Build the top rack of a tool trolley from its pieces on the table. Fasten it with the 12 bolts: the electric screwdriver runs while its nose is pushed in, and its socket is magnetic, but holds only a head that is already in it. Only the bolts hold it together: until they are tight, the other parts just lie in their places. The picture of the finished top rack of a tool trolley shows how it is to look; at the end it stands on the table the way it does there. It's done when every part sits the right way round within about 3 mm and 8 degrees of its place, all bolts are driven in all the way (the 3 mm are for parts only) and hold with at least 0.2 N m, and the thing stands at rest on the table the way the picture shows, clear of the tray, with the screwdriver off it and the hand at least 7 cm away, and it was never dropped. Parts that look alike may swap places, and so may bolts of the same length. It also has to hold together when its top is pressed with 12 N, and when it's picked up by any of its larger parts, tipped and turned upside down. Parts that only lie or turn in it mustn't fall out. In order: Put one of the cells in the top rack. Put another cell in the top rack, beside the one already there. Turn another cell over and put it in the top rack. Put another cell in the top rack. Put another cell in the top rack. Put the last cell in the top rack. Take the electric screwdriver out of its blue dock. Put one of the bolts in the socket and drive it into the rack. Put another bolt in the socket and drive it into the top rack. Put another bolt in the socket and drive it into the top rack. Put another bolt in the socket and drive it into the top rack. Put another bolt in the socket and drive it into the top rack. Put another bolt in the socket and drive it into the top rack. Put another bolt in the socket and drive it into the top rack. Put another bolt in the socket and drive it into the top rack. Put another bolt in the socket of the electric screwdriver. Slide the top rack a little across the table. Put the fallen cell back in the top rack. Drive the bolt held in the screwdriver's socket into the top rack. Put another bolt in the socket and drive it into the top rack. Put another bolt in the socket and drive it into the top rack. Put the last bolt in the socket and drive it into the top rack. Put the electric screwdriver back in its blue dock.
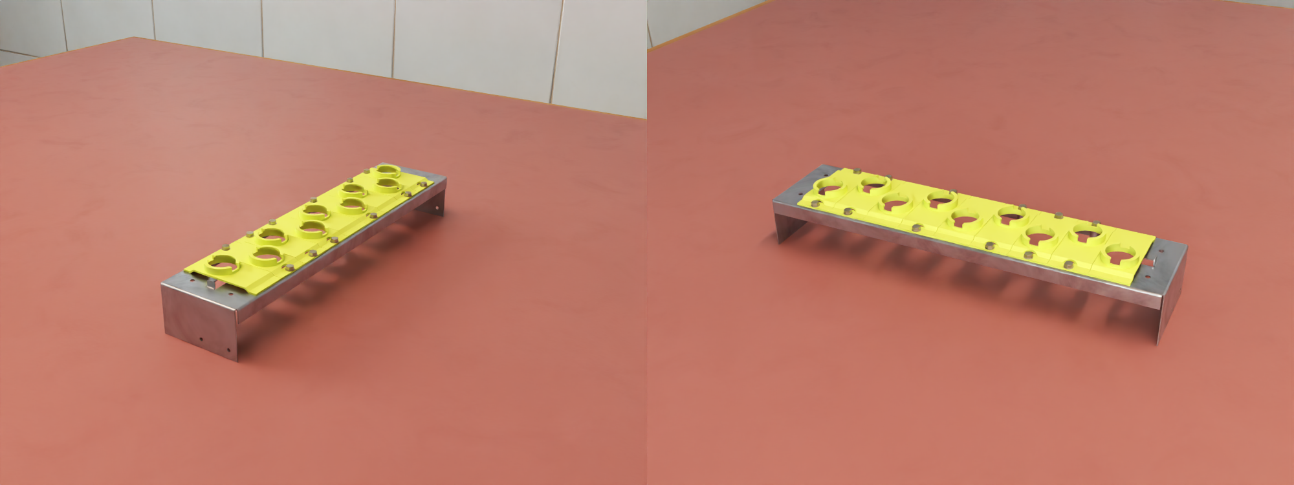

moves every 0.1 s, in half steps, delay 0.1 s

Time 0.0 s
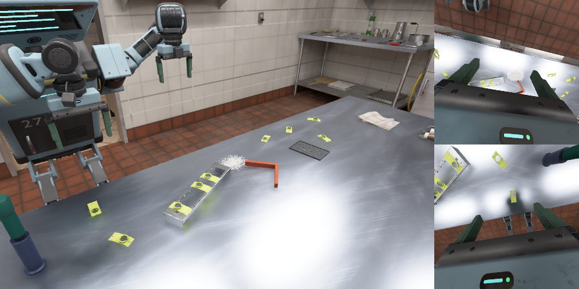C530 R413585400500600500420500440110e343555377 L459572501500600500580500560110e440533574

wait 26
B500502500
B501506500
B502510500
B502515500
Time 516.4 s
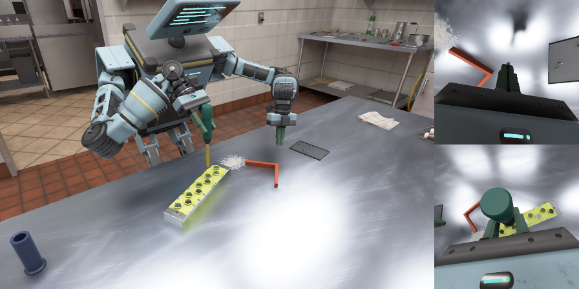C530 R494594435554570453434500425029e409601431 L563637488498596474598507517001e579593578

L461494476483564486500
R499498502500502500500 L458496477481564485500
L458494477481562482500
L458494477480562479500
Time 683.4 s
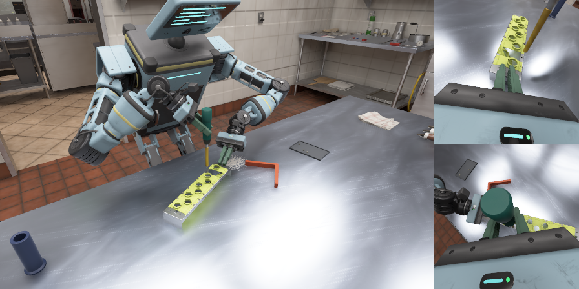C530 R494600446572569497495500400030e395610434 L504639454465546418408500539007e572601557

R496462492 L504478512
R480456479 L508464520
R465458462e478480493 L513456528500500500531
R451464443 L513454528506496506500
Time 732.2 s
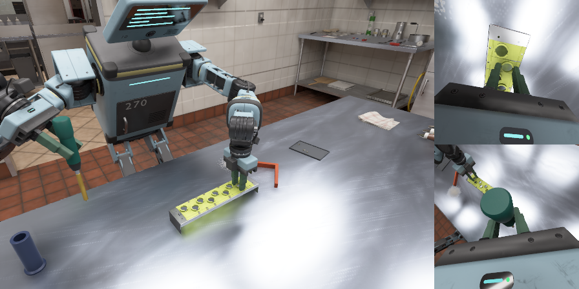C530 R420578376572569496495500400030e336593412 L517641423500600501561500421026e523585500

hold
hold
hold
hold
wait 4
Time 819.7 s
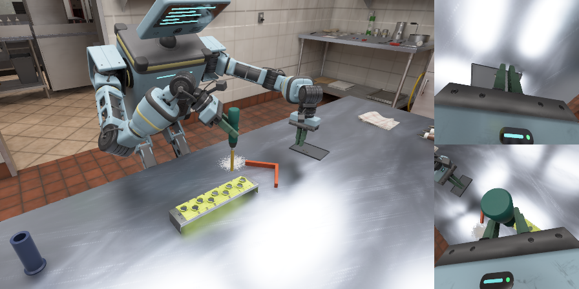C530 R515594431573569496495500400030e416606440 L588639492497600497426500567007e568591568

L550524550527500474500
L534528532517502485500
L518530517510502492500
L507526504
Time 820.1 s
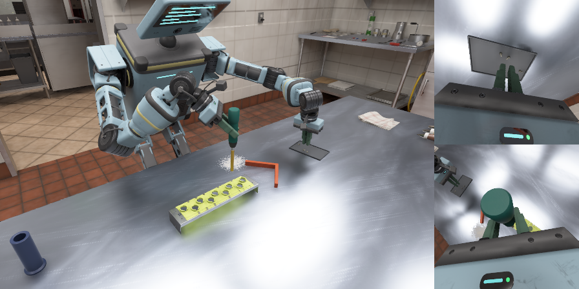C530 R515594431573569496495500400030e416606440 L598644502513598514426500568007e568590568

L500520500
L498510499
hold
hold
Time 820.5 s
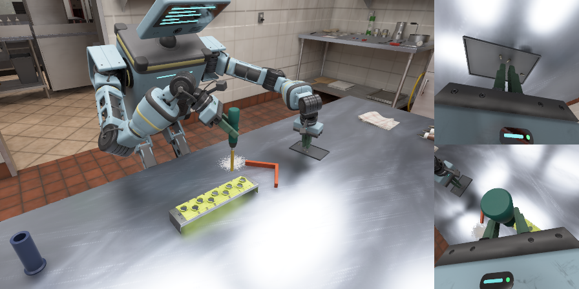C530 R515594431573569496495500400030e416606440 L598648502514598515427500568007e568591568

hold
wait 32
L500500500500504500500
L501500498499512502493
L501500498499526502500
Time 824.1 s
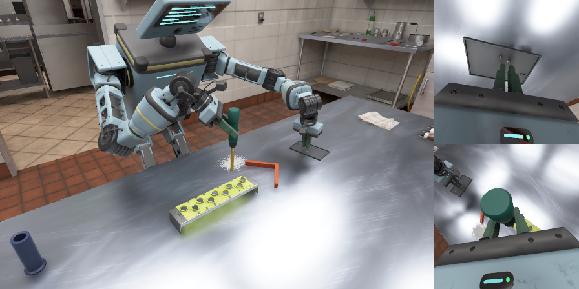C530 R515594431573569496495500400030e416606440 L598647502514598515428500570007e568591568

L501500496498538503500
L502500494498552503500
L502500494498562503500
L502500494499566502500e506490521
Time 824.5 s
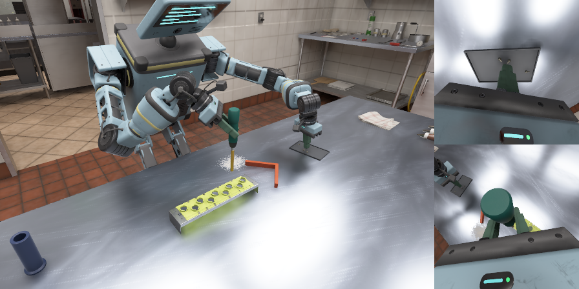C530 R515594431573569496495500400030e416606440 L598648501516598508455500589000e568591570

L500498493497568501500
L502498494498568499500
L500500493499566497500
L502500494499560497500
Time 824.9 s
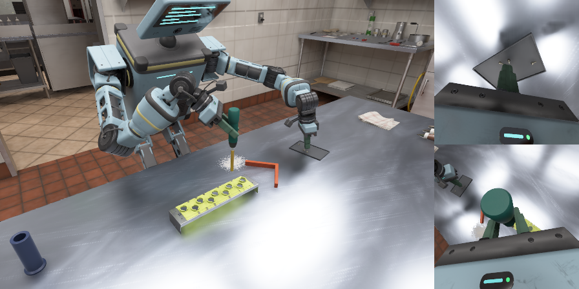C530 R515594431573569496495500400030e416606440 L599647500517598499505500600000e569590575

L501500496499552497500
L501500496499538497500
L501498498499526497500
L501498498499514497500
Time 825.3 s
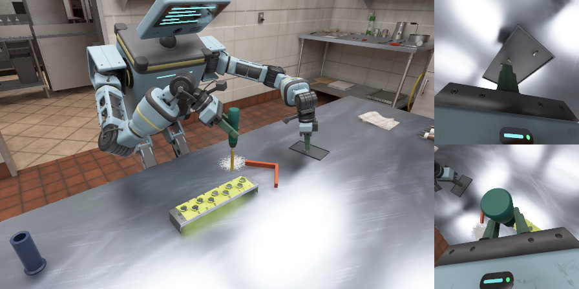C530 R515594431573569496495500400030e416606440 L599647498518598492540500592000e570590578

L500500500
hold
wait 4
L500502500
L500506500
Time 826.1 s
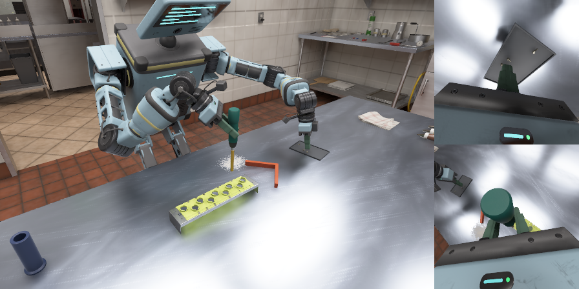C530 R515594431572569496495500400030e416606440 L599647498519598491543500590000e570590578

L500508500
L500508500
L500508500
L497506501e500494500
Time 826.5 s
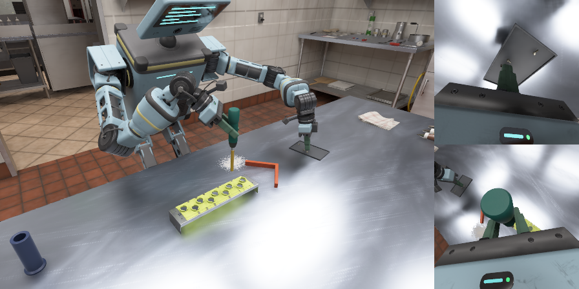C530 R515594431572569496495500400030e416606440 L599649498519598491543500590000e570590578

L494502501
L492498504
L488500507
L484500509
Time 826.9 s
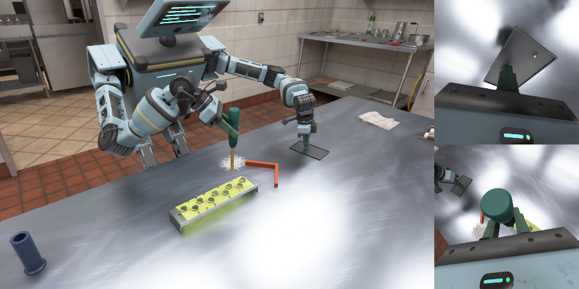C530 R515594431573569496495500400030e416606440 L598650499519598491543500590000e570589579

L484500509
L488500507
L492498504500500500514
L497494501500500500509
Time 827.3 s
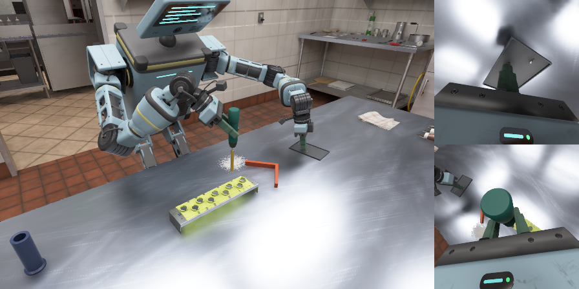C530 R515594431573569496495500400030e416606440 L595650500519598491543500590000e570590581

L504490498
L507490497
L507492497
hold
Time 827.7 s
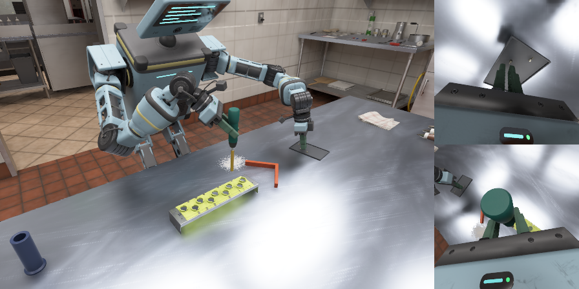C530 R515594431572569496495500400030e416606440 L595648500519598491543500590008e570589581

hold
hold
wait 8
L502500501500502500500
L501504503500510500500
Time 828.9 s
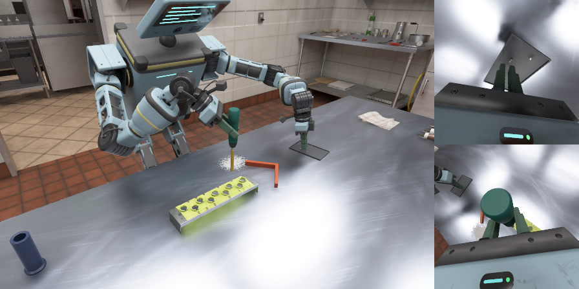C530 R515594431573569496495500400030e416606440 L596647500519598491543500590008e570589581

L499508504500518500500
L499512504500516500500
L499512504500512500500
L501510503
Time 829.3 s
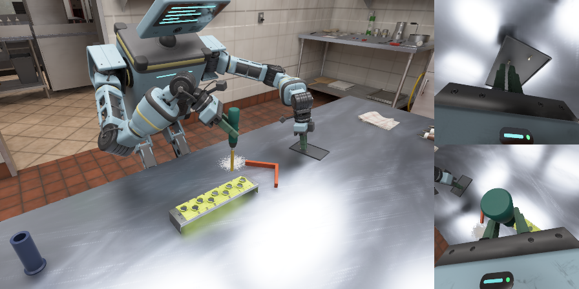C530 R515594431573569496495500400030e416606440 L596649501518598489553500585008e570589582

L499508502
hold
hold
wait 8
L500502500500500500503
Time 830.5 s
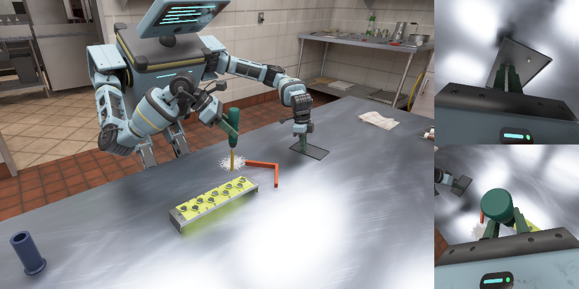C530 R515594431573569496495500400030e416606440 L595651501517598489554500584008e570590583

L500502500500500500503
L500502500500500500496
hold
L500502500500500500495
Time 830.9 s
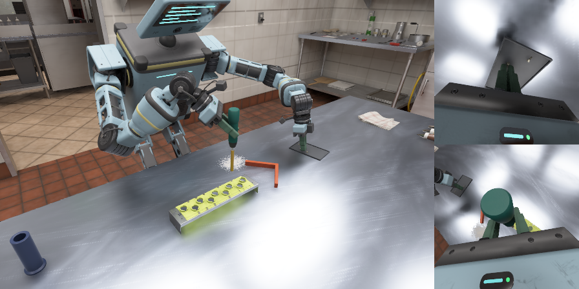C530 R515594431573569496495500400030e416606440 L595651501517598489554500584003e570590583

hold
hold
hold
hold
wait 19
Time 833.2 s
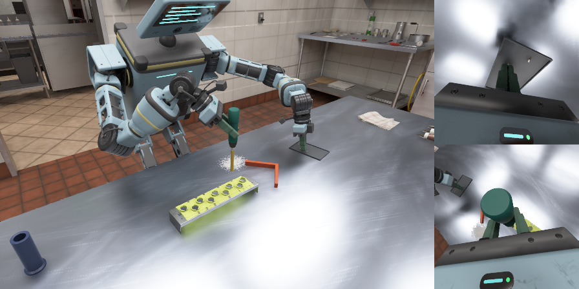C530 R515594431573569496495500400030e416606440 L595651501517598489554500584002e570590583

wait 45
R499498497500502500500 L500498500
R499498494500508500500 L500490500
R497498491501518503500 L498476499499500502500
R496498485501530506500 L493462493498496503500
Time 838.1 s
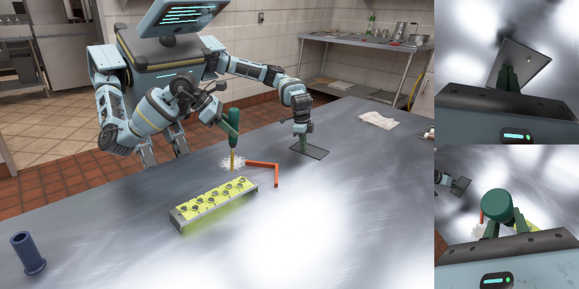C530 R515594430572569494492500400030e416606440 L595650501517598489554500584002e570590583

R494498477501542506500 L481458482493488507500
R493498471501556503500 L460462466486480514500
R491498470498560499500 L442470449480470523500e502498487
R493498474498552496500 L426478438474462531500
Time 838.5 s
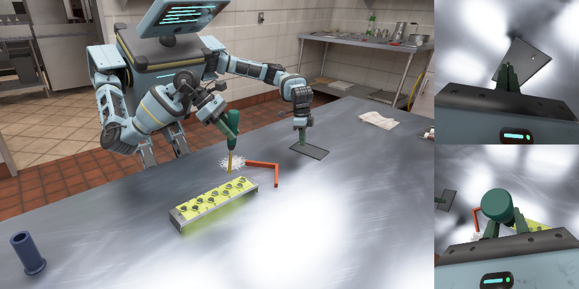C530 R514594426565571473461500408030e419604441 L591642497513598484546508588002e570588582

R494498479498538496500 L415482429474458535500
R496494488498524496500 L413484425474456538500
R497498493498514499500 L415486426477456542500
R498498499498506499500 L415484429477458545500e489522476
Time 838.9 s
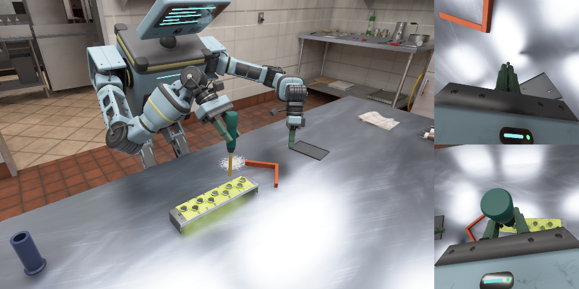C530 R512594421555569454435501424030e422605442 L573637482495594467512533594002e569591577

R500498500 L415484429480458544500
L413484428483460547500
L412484427486462550500
L416480427487464552500
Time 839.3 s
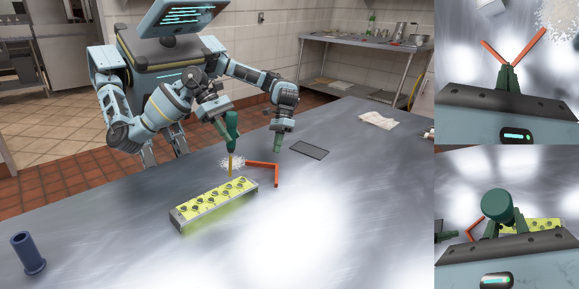C530 R512594421554569452433500426030e423605442 L554634466477584450469542585002e566597570

R499498502 L416480427488466554500e477532463
L410480426490466558500
L410480426492468559500
L417486430493474553500
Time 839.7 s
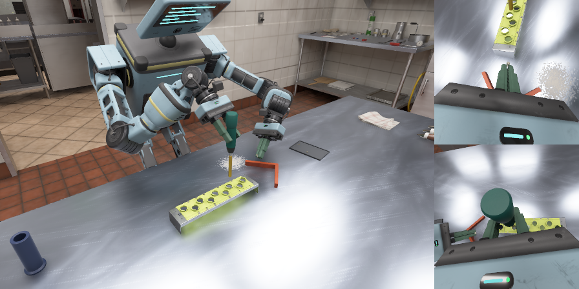C530 R512594421554569452433500425030e422605442 L535629450461566436432527569002e561605561

L430496436494480544500
L444512443498486532500
L456524451498492521500e467520463
L464530457499496509500
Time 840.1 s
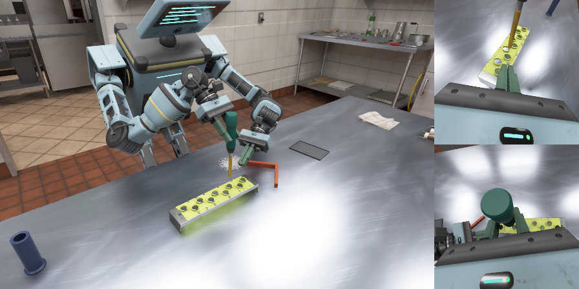C530 R512594421554569452433500425030e422605442 L519629435452549427417503556002e551614552

L473530461
L479522467
L483514474
L487510479
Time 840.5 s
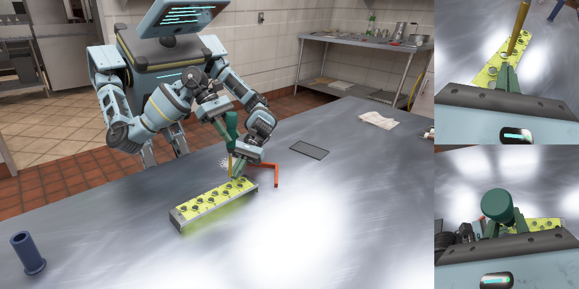C530 R512594421554569452433500425030e422605442 L512635427451546426416500555002e545616544

L493510486
L496510492
L498508499
L500506500
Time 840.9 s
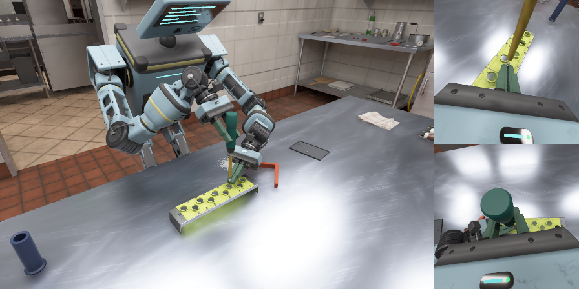C530 R512594421554569452433500425030e422605442 L510637423452546426416500555002e542616541

L500508500
hold
hold
L501506503
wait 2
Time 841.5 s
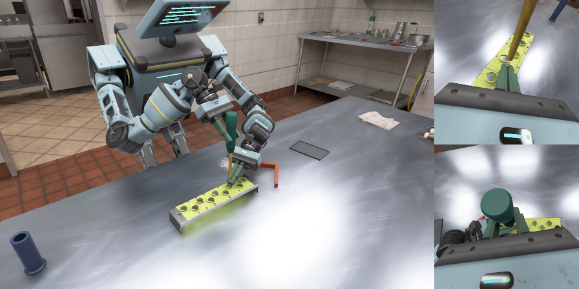C530 R512594421554569452433500425030e422605442 L510637423452546425416500555002e542617541

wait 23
R500502500
R498506499
R498512499
R498514499
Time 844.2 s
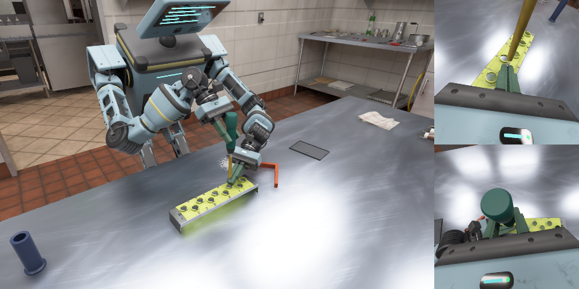C530 R512595421554569452433500425030e422605442 L510637423452546425416500554002e542617541

R500512500
hold
R499500502
hold
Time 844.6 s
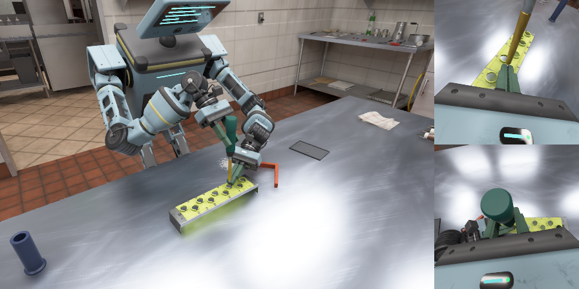C530 R512597420554569452433500425030e421607443 L510637423452546425416500554002e542617541

R500500500
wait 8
R500500500
R500502500
hold
R501502498
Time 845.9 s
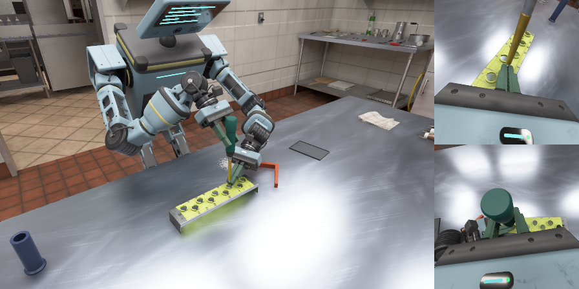C530 R512598420554569452433500425030e421607443 L510637423452546425416500554002e542617541

hold
R502502501
hold
R501500503
R499500502
R498500499
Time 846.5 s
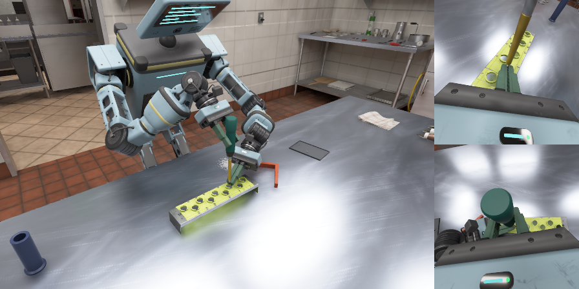C530 R512598421554569451433500426030e421607443 L510637423452546425416500554002e542617541

hold
hold
R501500498500494500500
R502500501500480500500
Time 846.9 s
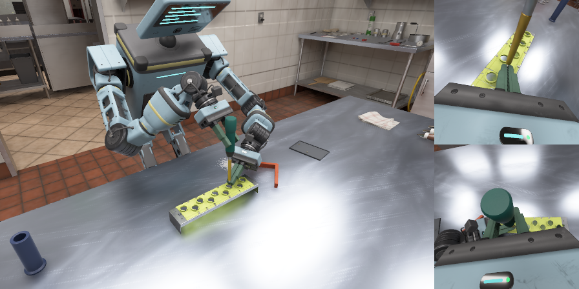C530 R512598421555569452434500425030e421607443 L510637423452546425416500554002e542617541

R503500502500470500500
R504500505499466502500
R502500504500464500500
R502500504500464500500
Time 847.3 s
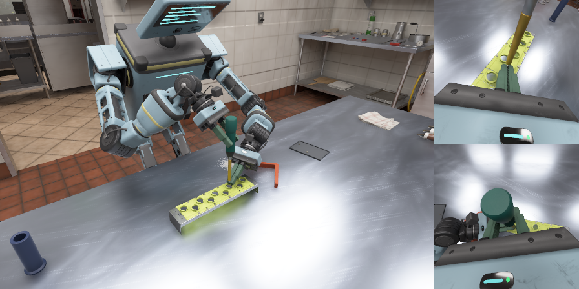C530 R512598421564569465452500412030e417607441 L510637423452546425416500554002e542617541

R502500504500464500500
R502502504500466500500
R502502504500466500500
R502500504500464500500
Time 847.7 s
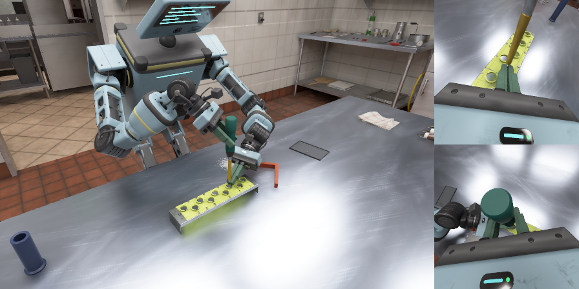C530 R512598422571569484478500402030e413607439 L510637423452546425416500554002e542617541

R501500503500464500500
R501500503500466500500
R501498503500466500500
R499500504500464500500
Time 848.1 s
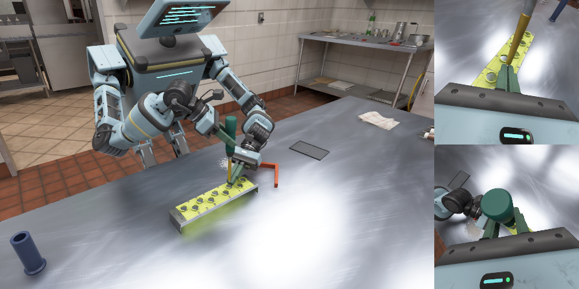C530 R513598423573569504505500400030e412605438 L510637423452546425416500554002e542617541

R499500504500464500500
R499500504500466500500
R499496504500466500500
R498498503500466500500
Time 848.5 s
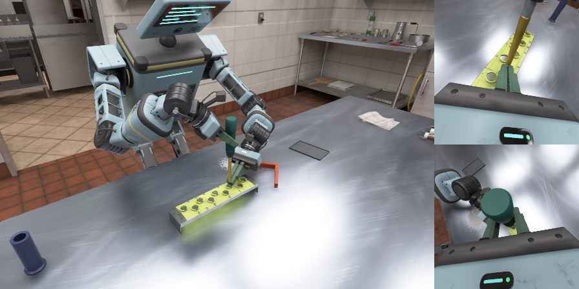C530 R512598424569569523532500405030e414602438 L510637423452546425416500554001e542617541

R498500503500466500500
R498500503500464500500
R499502502500470500500
R499502502500484500500
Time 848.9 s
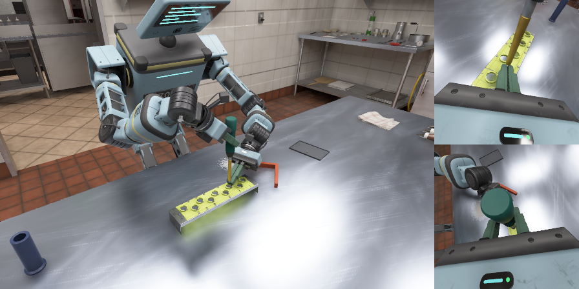C530 R512598424560569541556500417030e420597437 L510637423452546425416500554001e542617541

R500504500500498500500
R501504498500508500500
R501502498500512500500
R501502498500512500500
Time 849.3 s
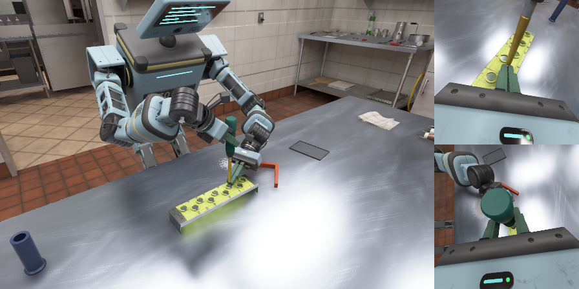C530 R512598425560569541556500417030e421595438 L510637423452546425416500554002e542616541

R501502498500510500500
R501500498
hold
hold
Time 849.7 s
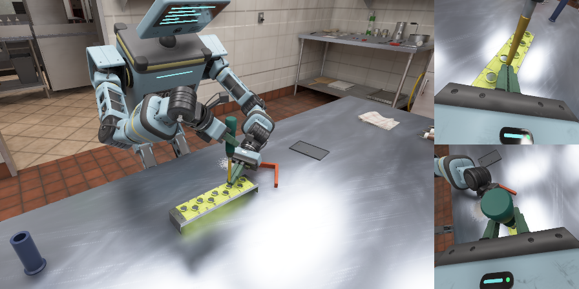C530 R512598424562569538552500414030e419597437 L510637423452546425416500554002e542616541

hold
hold
hold
Re530524523
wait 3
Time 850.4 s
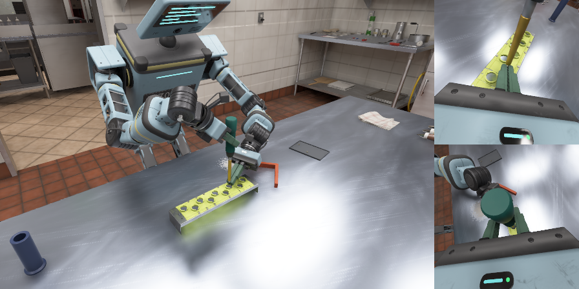C530 R512598424562569537552500415030e423600440 L510637423452546425416500554002e542617541

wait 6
L501504503
L502502504
hold
L501502503500500500514
L502502501500500500507
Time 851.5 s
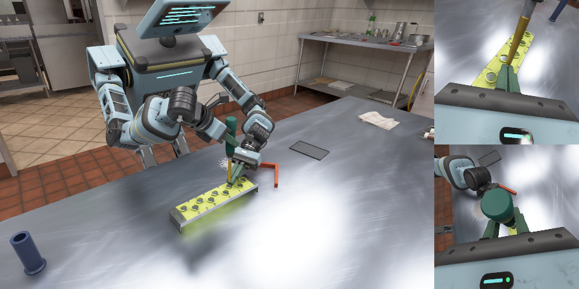C530 R512598424562569538552500414030e423600440 L510637423452546425416500554001e542617541

hold
hold
hold
R500494500
R500490500
